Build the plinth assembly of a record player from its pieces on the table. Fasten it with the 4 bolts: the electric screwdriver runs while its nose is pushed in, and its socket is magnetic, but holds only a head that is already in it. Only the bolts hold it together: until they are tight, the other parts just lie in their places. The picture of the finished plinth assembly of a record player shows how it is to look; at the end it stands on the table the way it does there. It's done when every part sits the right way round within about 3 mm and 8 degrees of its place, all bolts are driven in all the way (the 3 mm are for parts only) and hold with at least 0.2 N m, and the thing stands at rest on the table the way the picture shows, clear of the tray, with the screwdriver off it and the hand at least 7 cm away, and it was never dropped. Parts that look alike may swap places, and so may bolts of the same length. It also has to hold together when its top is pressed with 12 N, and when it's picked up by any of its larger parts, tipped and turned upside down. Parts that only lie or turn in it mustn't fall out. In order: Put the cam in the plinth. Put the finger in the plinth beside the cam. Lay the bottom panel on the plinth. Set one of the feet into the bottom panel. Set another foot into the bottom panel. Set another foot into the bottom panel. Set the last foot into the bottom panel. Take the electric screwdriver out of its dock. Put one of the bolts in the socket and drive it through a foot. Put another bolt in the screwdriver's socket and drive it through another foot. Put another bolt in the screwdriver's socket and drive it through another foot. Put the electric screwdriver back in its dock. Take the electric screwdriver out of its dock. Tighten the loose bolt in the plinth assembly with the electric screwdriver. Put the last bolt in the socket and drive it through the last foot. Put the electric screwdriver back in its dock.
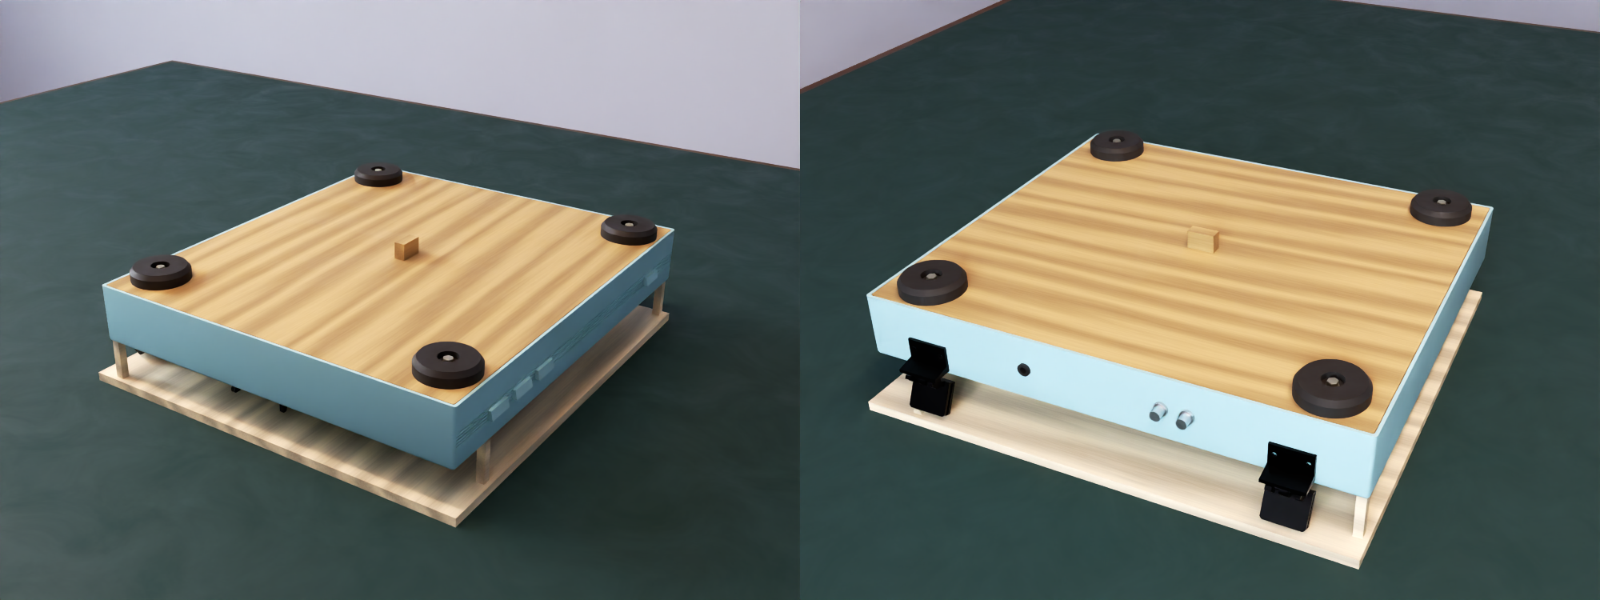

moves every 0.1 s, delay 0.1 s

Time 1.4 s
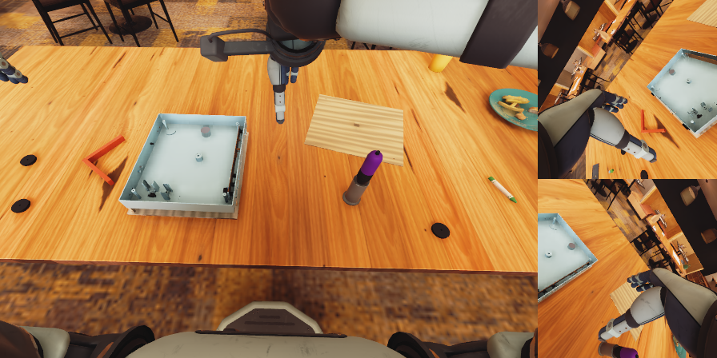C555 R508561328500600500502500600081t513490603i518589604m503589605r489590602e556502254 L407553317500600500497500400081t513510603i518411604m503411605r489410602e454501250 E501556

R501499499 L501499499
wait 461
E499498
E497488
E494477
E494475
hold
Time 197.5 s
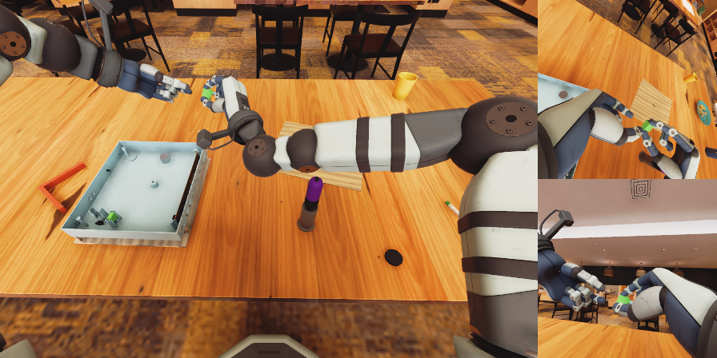C550 R472565357424531557524432569005t513527605i514552606m506538553r491536547e569545298 L461564359596529496517433428011t513478605i512444605m506463562r492466555e400545276 E500550

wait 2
L502499498
L507501498500499501500
L513502498500498501500
L517503498499497501500
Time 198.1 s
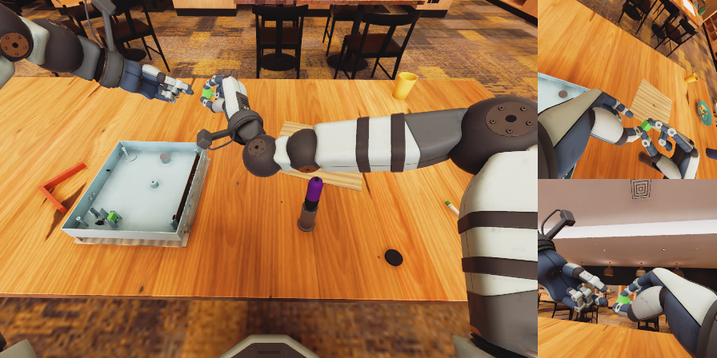C550 R472565357424531557524432569005t513527605i514552605m506538553r491536547e569545298 L463564359595530497519433428011t513478605i512444605m506463562r492466555e400545276 E500550

L518503498499496501500
Ri501491497 L516502498500496502500
L513502498500497501500
L508500498
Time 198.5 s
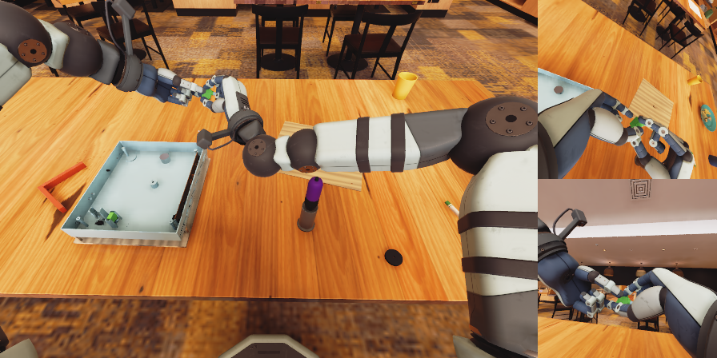C550 R472565357424531557524432569005t513527605i514551605m506538553r491536547e569545298 L469565358595532502524433430011t513478605i512444605m506463562r492466555e401545277 E500550

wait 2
Lt500497500i500502500
Lt500494500i501505500
hold
Lt500495500i501505500
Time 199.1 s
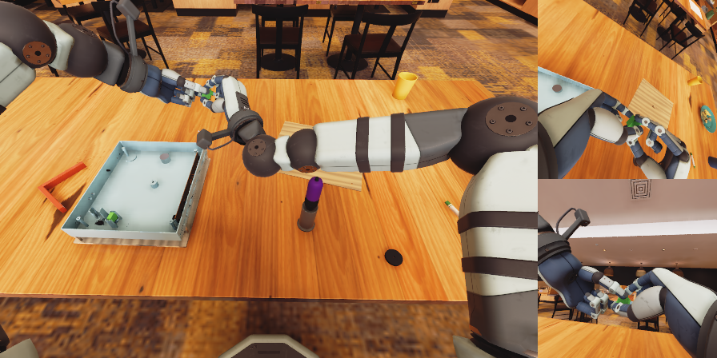C550 R472565357424531557524432569005t513527605i513551605m506538553r491536547e569545298 L470566358595531502524433430008t513476605i513446605m506463562r492466555e402545277 E500550

Lt500495500i500505500
Lt500495500i500505500
Lt500495500i500502500
Lt500497499i501504499
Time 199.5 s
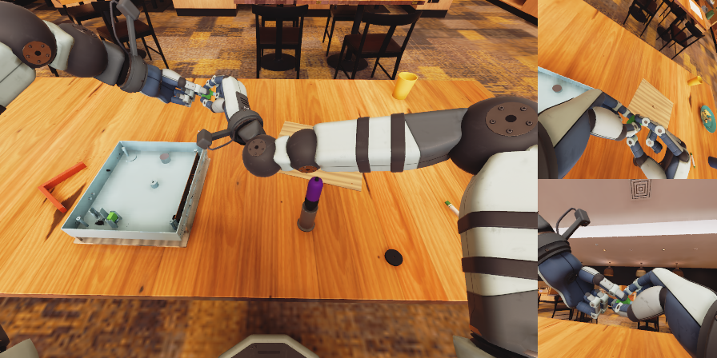C550 R472565357424531557524432569005t514527605i513551605m506538553r491536547e569545298 L470566358595531502524433430001t513470605i513451606m506463562r492466555e402545277 E500550

Lt500493497i501508497m500500498r500500499
L502500499t501492496i502510496m500500497r500500497
Lt501490497i502510497
Lm500500497
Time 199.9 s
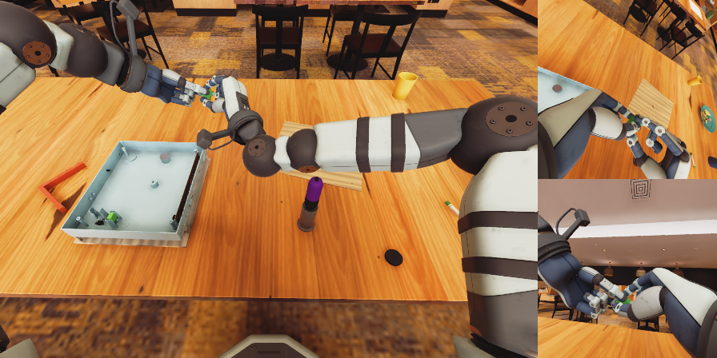C550 R472565357424531557524432569005t514527605i513551605m506538553r491536547e569545298 L470566358595531502524433430000t513470604i513452605m506463560r492466554e402545278 E500550

Rt501509497 Lm500500497r500500498
Li501509497r500500498
Lm500500497r500500498
Lr500500498
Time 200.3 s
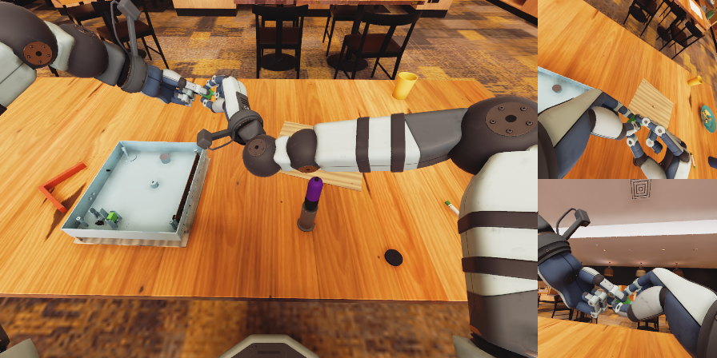C550 R472565357424531557524432569005t513527605i513551605m506538553r491536547e569545298 L470566358595531502524433430000t513469605i514452606m506463557r492466551e402545278 E500550

Rt502509498 Lm500500498r500500498
Lm500500498r500499498
Lr500499498
Lm500499498
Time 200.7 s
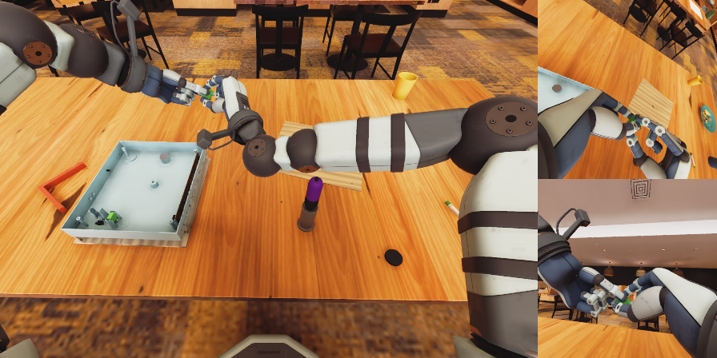C550 R472565357424531557524432569005t514527605i513551605m506538553r491536547e569545298 L470566358595531502524433430000t513469605i514452606m506463555r492466549e402545278 E500550

Rt501510497 Lr500499499
hold
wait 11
Lt502490497
hold
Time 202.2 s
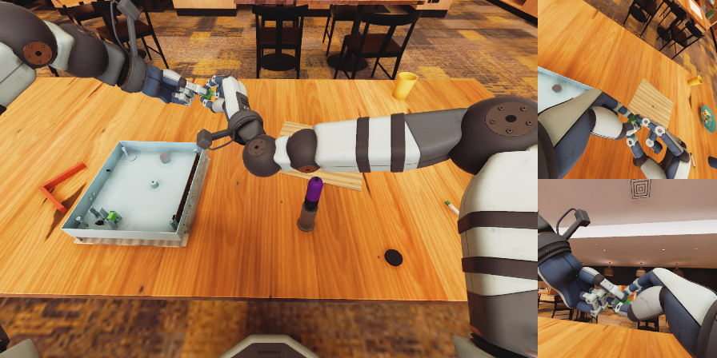C550 R472565357424531557524432569005t514527605i513551605m506538553r491536547e569545298 L470566358595531502524433430000t513469605i514452606m506462553r492464547e402545278 E500550

hold
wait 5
Rt502509498
Rt502508498i501492498
Rt500503499i500497499
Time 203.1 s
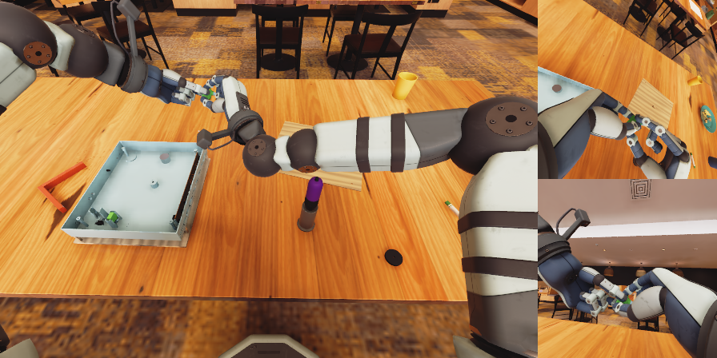C550 R472565357424531557524432569005t514527605i513552605m506538553r491536547e569545298 L470566358595531502524433430000t514469605i514452606m506462553r492464547e402545278 E500550

Rt499500500i500501500
Rt500499500
Rt500499500i500501500
hold
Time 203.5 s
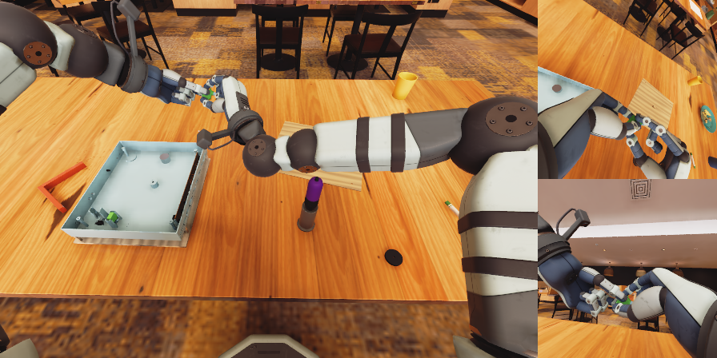C550 R472565357424531557524432569007t513526605i513553606m506538553r491536547e569545298 L470566358595531502524433430000t514469605i514452606m506462553r492464547e402545278 E500550

Rt500498500i500502500
Rt500494500i500505500m500499502r500499502
Rt500491500i500508500m500499505r500499504
Rt500493500r501498505
Rm500500505r501499505
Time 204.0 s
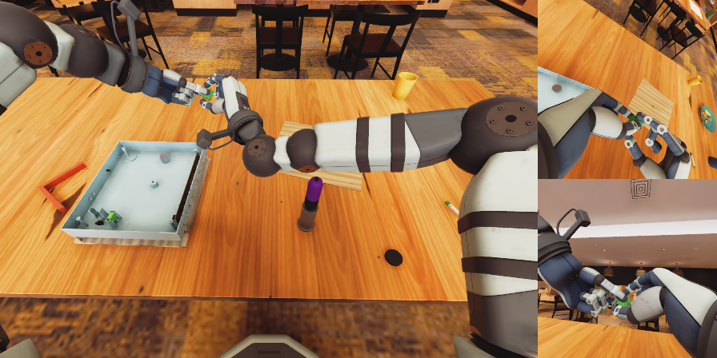C550 R472565357424531557524432569014t513521605i513558606m506537555r491535549e569545298 L470566358595531502524433430000t514469605i514452606m506462553r492464547e402545278 E500550

Rm500500505r500499504
Rr500500503
Rr500500502
Rm499500501
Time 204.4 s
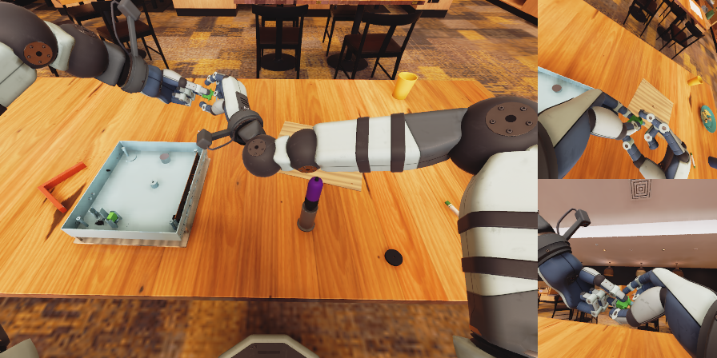C550 R472565357424531557524432569020t513517605i513562606m506537561r491534554e569545298 L470566358595531502524433430000t514469605i514452606m506462553r492464547e402545278 E500550

R506497495
R512495491m500500501 L500499498
R520492486500500499500 L495499497501501502500
R528491483499500498500 L487499496501502503500t501491497
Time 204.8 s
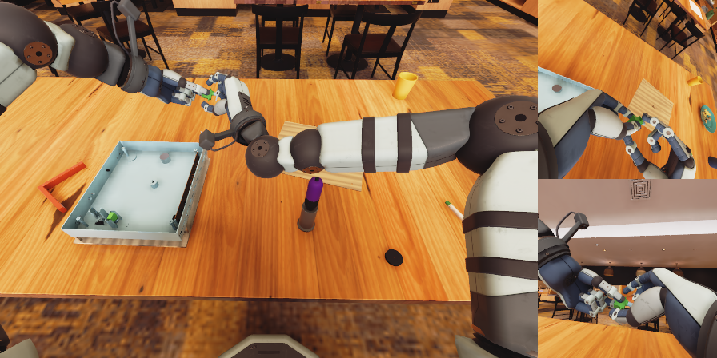C550 R474564355424531557524432569020t513517605i513562606m505537562r492534555e571544297 L470566358595531502524433430000t514469605i514452606m506462553r492464547e402545277 E500550

R536493484496499494500 L479503493503503507500e495501495
R542499487492499489500 L474510488505506511500
R546503489491499486500 L472515486507508514500
R546506489490499485500 L471516485507509515500
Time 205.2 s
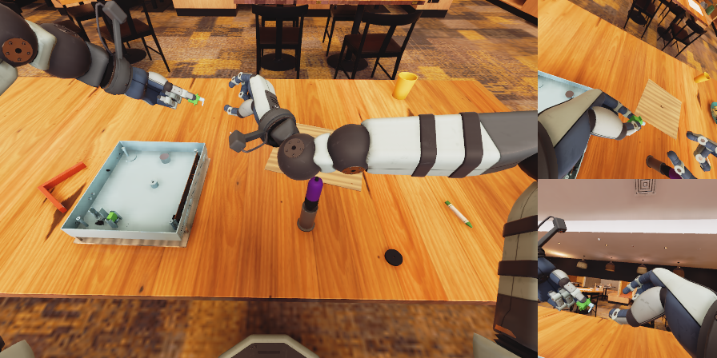C550 R488563350427541554517434573020t513516605i513562606m506537562r492534555e587542290 L461568356591540499526438426000t514469605i514452606m506462553r492464547e399545275 E500550

R546507489489498485500 L470517485507509516500
R546507488489498485500 L470518484507509516500
R546507489489499484500 L471518484508509516500
R545506490490499484500 L471518484508509516500
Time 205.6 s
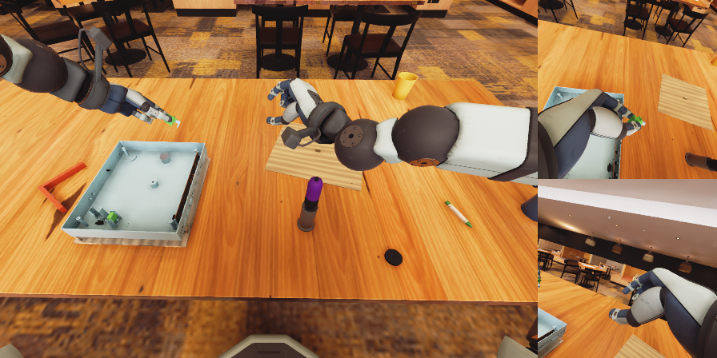C550 R507567345437563545502444583020t513516605i513562606m506537562r492534555e602539278 L448576350580560493528453416000t514469605i514452606m506462553r492464547e394545268 E500550

R545506491490499484500e521502476 L470518484507509516500
R545506492489499484500 L470518484507509516500
R545506493489499484500 L470517485507509516500
R544507492490498485500 L470517485507508515500
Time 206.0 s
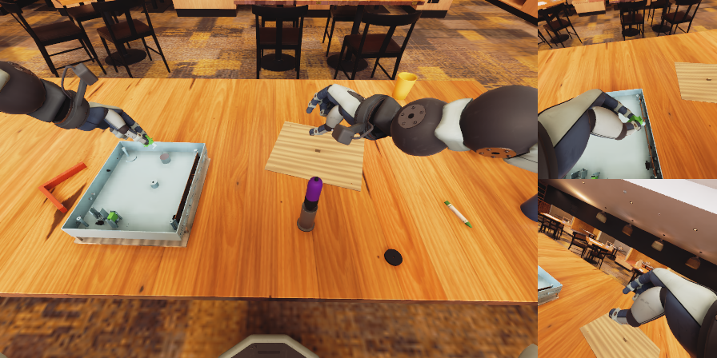C550 R527570341453582533489458590020t513516605i513562606m506537562r492534555e612539267 L435585343562578491526469408000t514469605i514452606m506462553r492464547e389547261 E500550

R544506491490498485500 L469517485507508515500
R544506490490499484500 L469518485507509516500
R543505490490499484500 L470519484507509516500
R543506491489499484500 L471519483508509516500
